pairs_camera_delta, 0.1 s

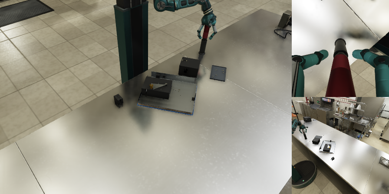R 412 -425 1577, -1 73 69, -80 -42 43, 60, tips 0 -38 153, 33 19 152, -33 19 153. Base. Camera 932, 0 -72 -69

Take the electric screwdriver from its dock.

position x=+0 y=+1 z=+1 rotation rx=+0.0 ry=-0.1 rz=+0.0 grip=+1 thumb thumb_x=+0 thumb_y=+0 thumb_z=+0 index index_x=+0 index_y=+0 index_z=+0 middle middle_x=+0 middle_y=+0 middle_z=+0 | base forward=+0 left=+0 turn_left=+0.0
